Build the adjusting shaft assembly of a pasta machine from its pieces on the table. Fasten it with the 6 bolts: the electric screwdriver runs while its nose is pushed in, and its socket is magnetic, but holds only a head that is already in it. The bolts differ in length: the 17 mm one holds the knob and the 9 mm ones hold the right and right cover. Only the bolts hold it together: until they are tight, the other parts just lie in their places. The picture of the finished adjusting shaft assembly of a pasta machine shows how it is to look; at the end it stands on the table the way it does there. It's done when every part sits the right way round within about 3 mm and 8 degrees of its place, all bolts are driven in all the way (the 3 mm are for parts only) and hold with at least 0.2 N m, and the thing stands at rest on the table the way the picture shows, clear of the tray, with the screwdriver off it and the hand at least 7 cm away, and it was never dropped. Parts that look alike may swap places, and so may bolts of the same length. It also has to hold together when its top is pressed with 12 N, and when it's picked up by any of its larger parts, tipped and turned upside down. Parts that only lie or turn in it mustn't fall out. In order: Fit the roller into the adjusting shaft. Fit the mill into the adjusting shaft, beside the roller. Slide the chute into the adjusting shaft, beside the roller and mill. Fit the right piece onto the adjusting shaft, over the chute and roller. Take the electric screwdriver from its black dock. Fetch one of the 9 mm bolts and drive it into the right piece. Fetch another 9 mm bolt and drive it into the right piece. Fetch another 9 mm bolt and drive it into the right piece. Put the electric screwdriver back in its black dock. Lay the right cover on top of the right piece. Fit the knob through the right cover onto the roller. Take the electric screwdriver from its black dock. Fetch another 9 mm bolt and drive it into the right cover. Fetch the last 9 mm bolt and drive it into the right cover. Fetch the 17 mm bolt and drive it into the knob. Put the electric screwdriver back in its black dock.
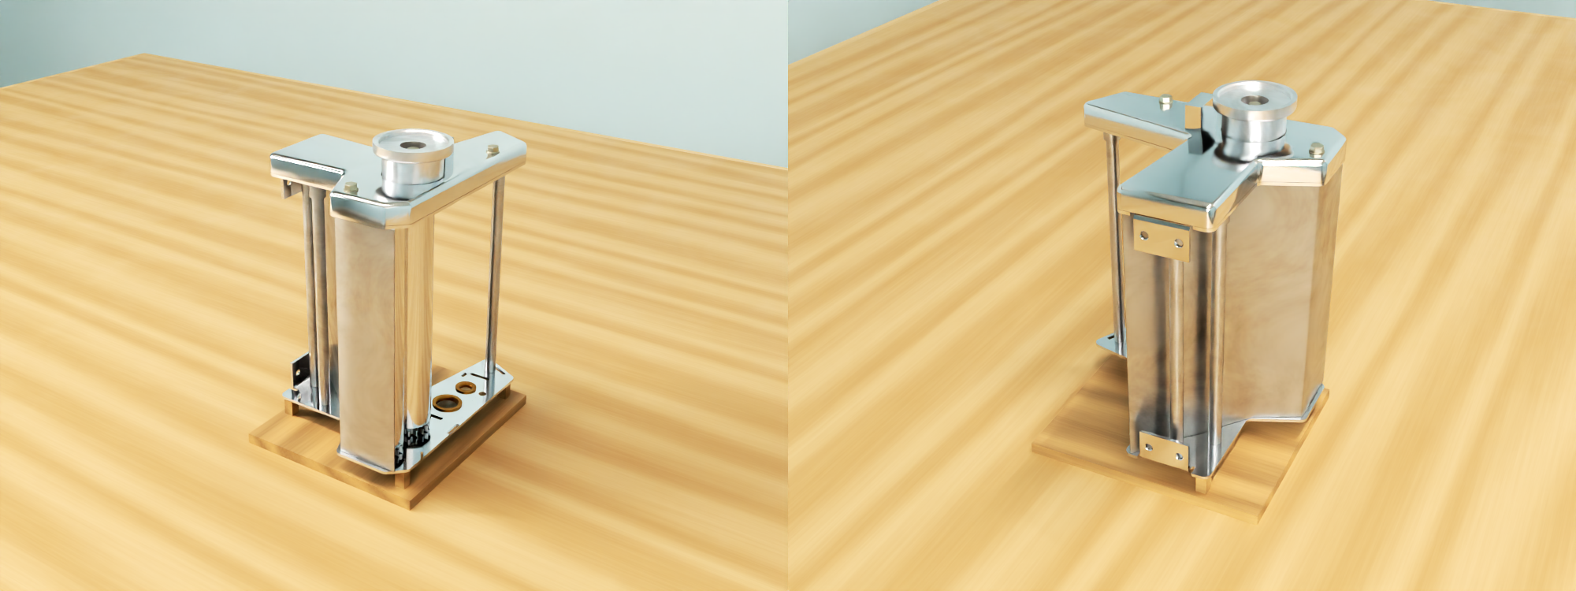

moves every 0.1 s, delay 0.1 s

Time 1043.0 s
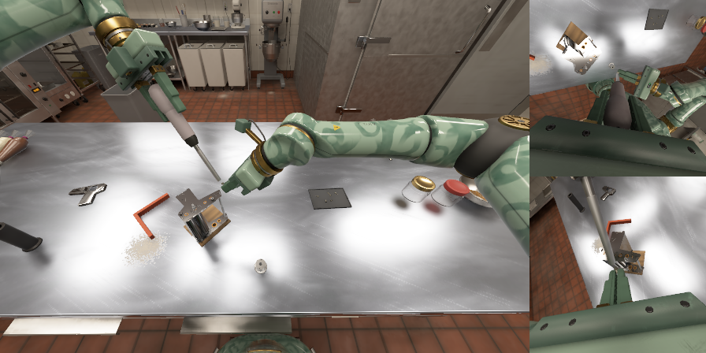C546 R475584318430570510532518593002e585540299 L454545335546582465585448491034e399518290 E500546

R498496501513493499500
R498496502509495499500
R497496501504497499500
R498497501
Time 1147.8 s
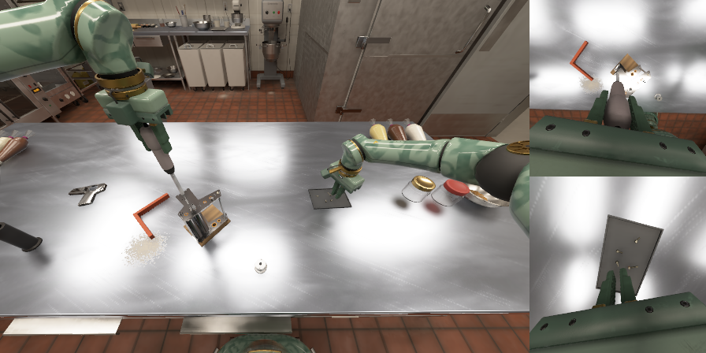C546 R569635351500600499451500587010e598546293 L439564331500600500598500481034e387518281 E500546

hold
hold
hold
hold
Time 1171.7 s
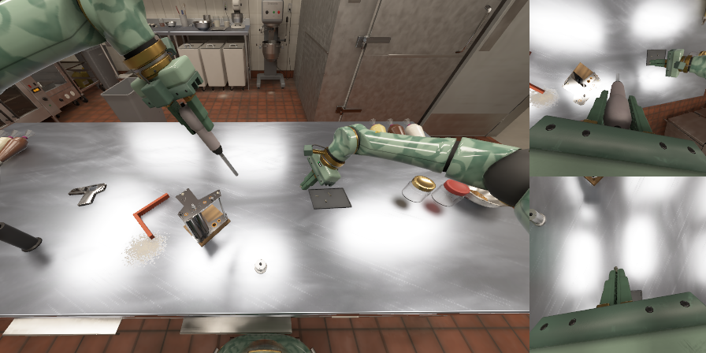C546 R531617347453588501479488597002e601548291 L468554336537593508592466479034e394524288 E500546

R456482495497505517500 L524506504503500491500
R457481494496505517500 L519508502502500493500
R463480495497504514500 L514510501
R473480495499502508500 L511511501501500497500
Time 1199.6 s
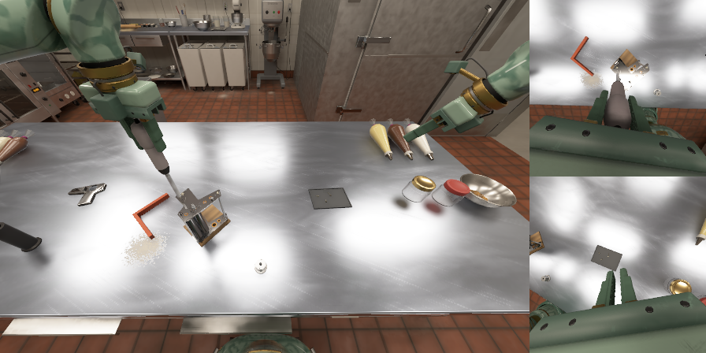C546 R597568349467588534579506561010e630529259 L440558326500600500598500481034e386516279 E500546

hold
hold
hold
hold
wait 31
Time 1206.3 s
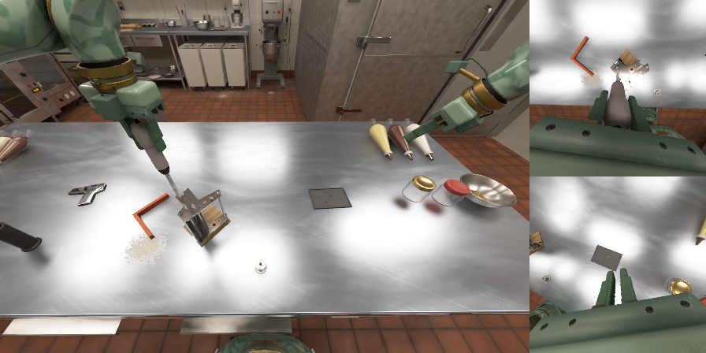C546 R597568349467588534579506561010e630529259 L440559326500600500598500481034e386516279 E500546

L501501499
L501502499
L500502500
L500501500
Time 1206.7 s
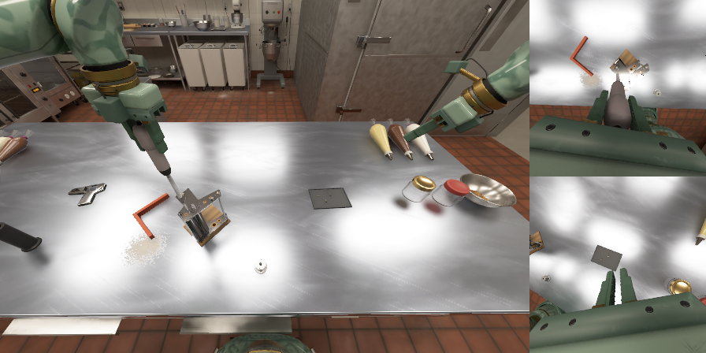C546 R597568349467588534579506561010e630529259 L441560326500600500598500481034e386516279 E500546

L500501499
hold
L500500499
L500500499
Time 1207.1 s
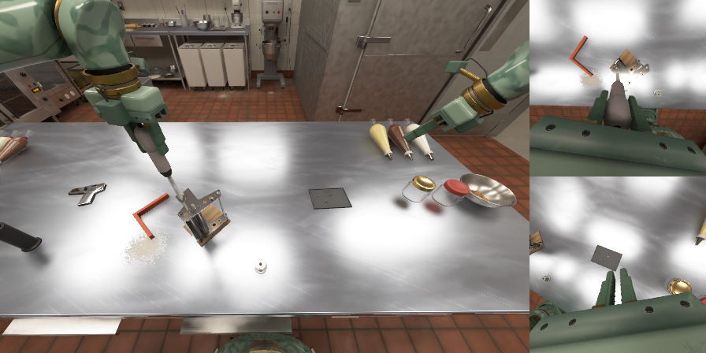C546 R597568349467588534579506561010e630529259 L441561326500600500598500481034e386517279 E500546

L500500499
hold
hold
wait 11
L501500499
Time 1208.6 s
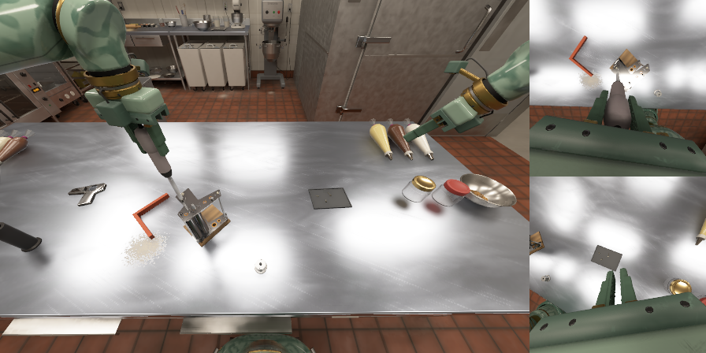C546 R597568349467588534579506561010e630529259 L441561326500600500598500481034e386517279 E500546

L501501499
L500502499
L500502499
L500503499
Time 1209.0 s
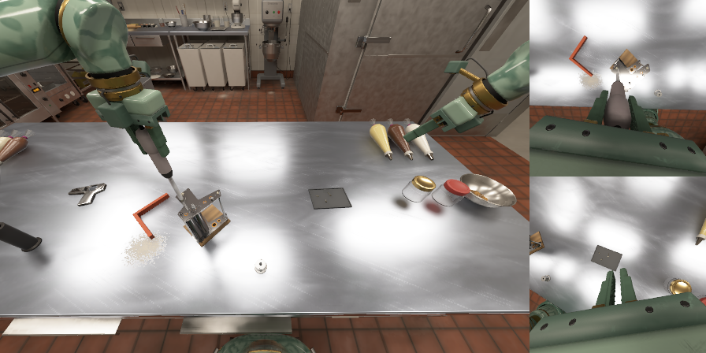C546 R597568349467588534579506561010e630529259 L441562326499600500598501481034e386518279 E500546

L500505499
L500505500
L500505500
hold
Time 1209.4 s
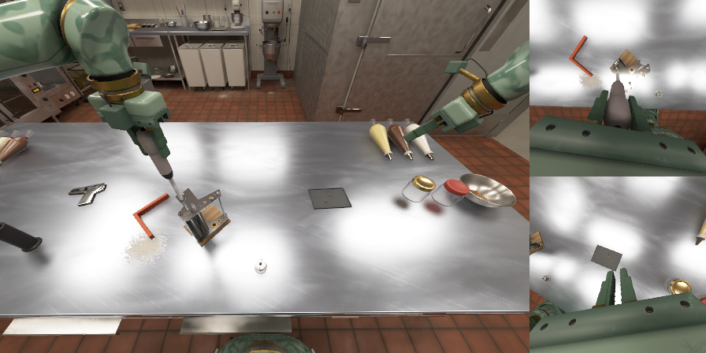C546 R597568349467588534579506561010e630529259 L441563326499600500598501481034e386518279 E500546

hold
L500504500
L500505500
hold
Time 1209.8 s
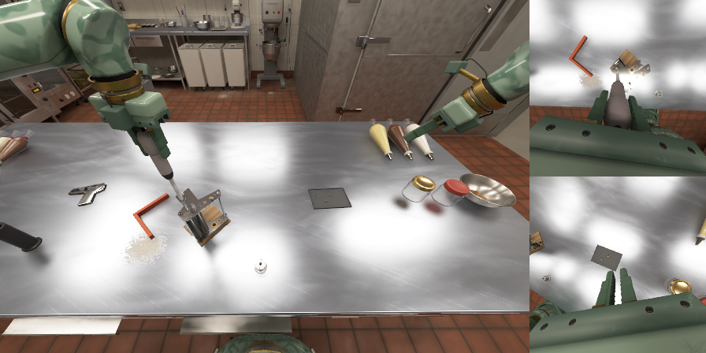C546 R597568349467588534579506561010e630529259 L441563326499600500598501481034e386518280 E500546

hold
hold
hold
L499505500
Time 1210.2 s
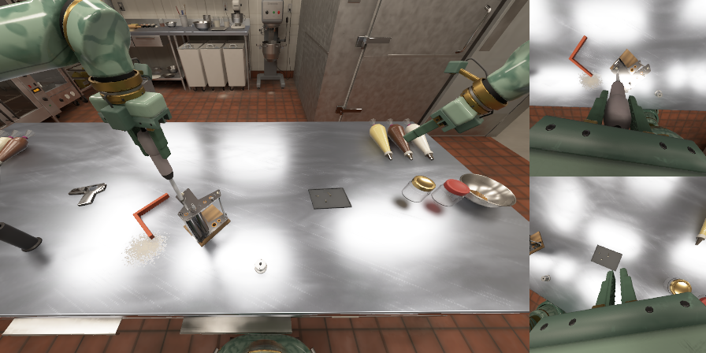C546 R597568349467588534579506561010e630529259 L441563326499600500598501481034e386518280 E500546

hold
hold
L500505500
hold
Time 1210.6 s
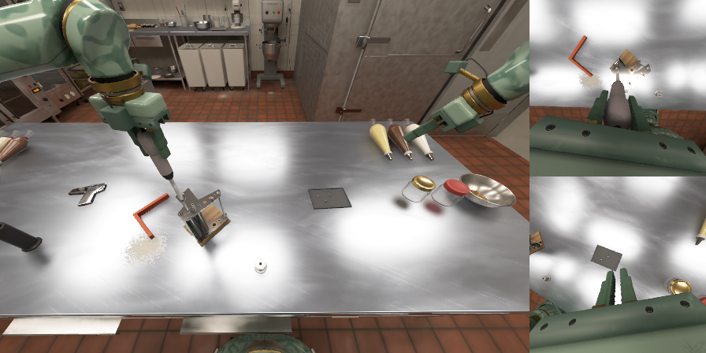C546 R597568349467588534579506561010e630529259 L441563326499600500598501481034e386518280 E500546

hold
hold
hold
hold
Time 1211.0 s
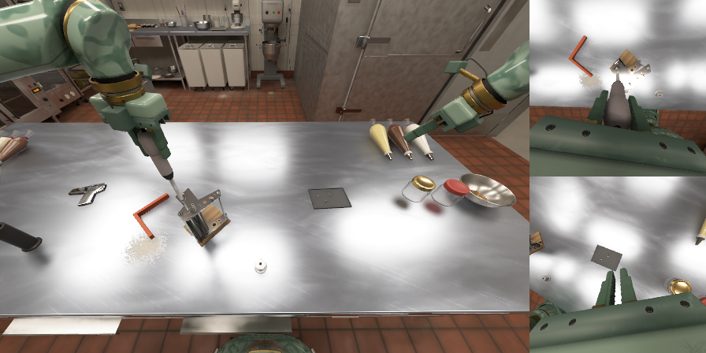C546 R597568349467588534579506561010e630529259 L441563326499600500598501481034e386518280 E500546

hold
hold
hold
L500504500
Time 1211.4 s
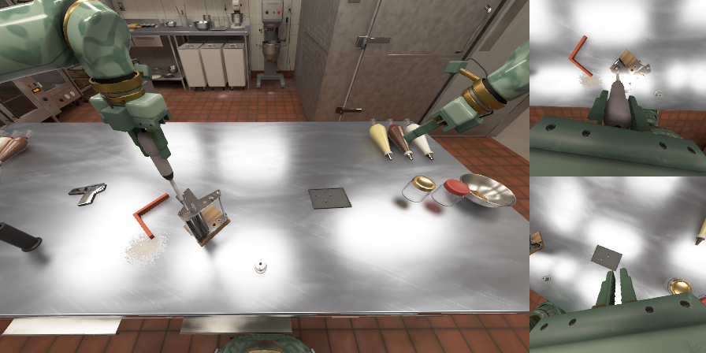C546 R597568349467588534579506561010e630529259 L441563326499600500598501481034e386518280 E500546

hold
hold
hold
hold
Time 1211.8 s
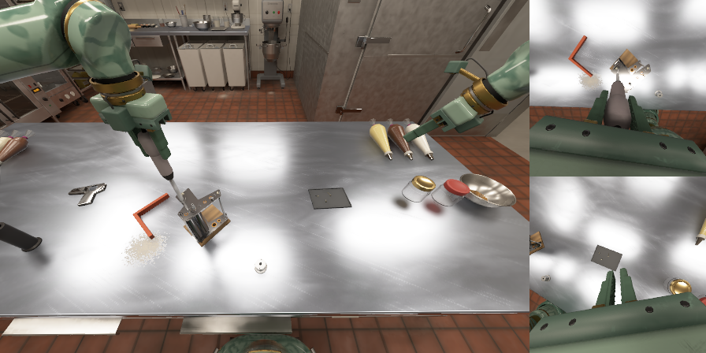C546 R597568349467588534579506561010e630529259 L441563326499600500598501481034e386519280 E500546

hold
hold
hold
hold
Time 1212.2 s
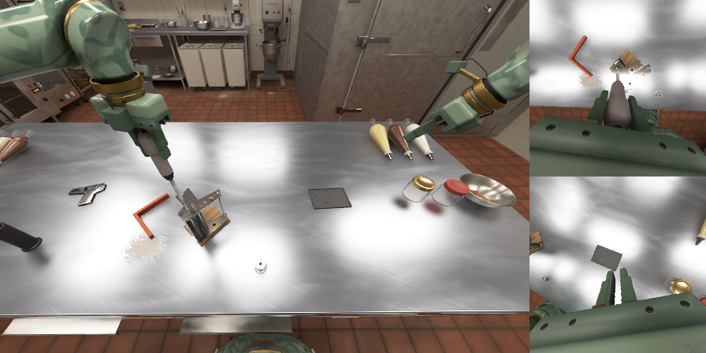C546 R597568349467588534579506561010e630529259 L441564326499600500598501481034e386519280 E500546

hold
hold
hold
hold
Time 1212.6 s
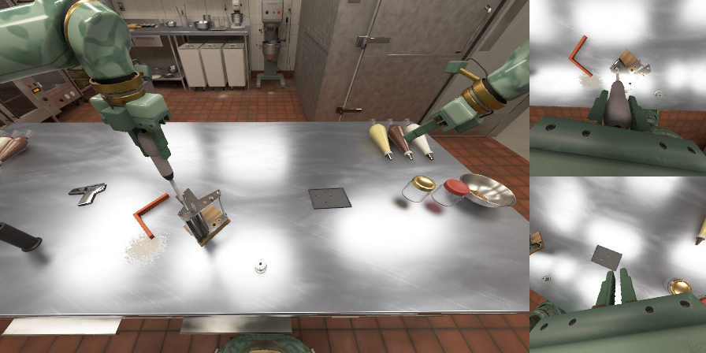C546 R597568349467588534579506561010e630529259 L441564326499600500598501481034e386519280 E500546

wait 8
L500500500
L500495500
L501491500
L501486500
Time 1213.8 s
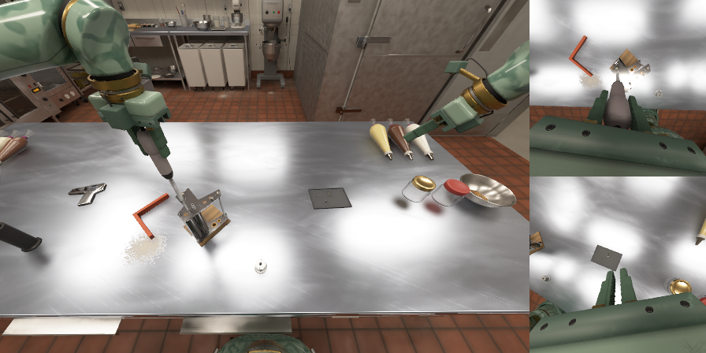C546 R597568349467588534579506561010e630529259 L441563326499600500598501481034e386518279 E500546

L501474499
L500467499
L500465500
L501468500
